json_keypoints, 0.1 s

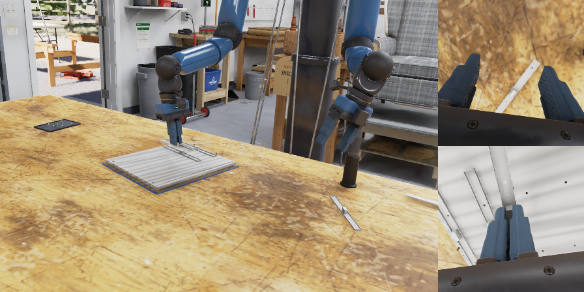R 467 -197 841, -6 10 -99, 94 -32 -9, 7. L 380 268 914, 19 -32 -93, -83 46 -32, 70. Base. Camera 1425 595 1244, -79 -52 -32, -56 83 5
{"right": {"points": [474.6, -209.2, 959.7, 454.5, -192.4, 841.9, 479.8, -200.9, 839.4]}, "left": {"points": [357.7, 306.3, 1025.9, 342.7, 288.8, 899.8, 417.2, 247.0, 929.0]}, "base": [0.0, 0.0, 0.000]}

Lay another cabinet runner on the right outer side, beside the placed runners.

{"right": {"points": [467.8, -215.5, 946.8, 455.9, -209.3, 827.2, 475.4, -214.0, 826.7]}, "left": {"points": [350.4, 348.0, 1020.5, 328.6, 336.0, 894.7, 407.4, 298.1, 917.1]}}
